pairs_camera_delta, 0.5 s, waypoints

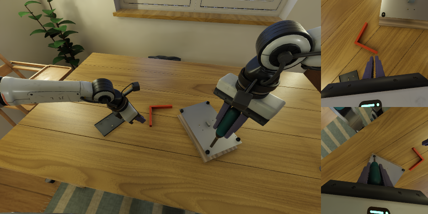R 195 69 411, 0 65 76, -62 -60 51, 31. L -88 57 618, 33 40 85, 60 61 -52, 7. Base. Camera 1350, 0 -65 -76

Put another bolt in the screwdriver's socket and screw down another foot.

R: position x=+0 y=-1 z=-1 rotation rx=+0.0 ry=+0.1 rz=-0.1 grip=-30 | L: position x=-48 y=-21 z=+18 rotation rx=-14.7 ry=-27.0 rz=-12.7 grip=+1 | base forward=+0 left=+0 turn_left=+0.0
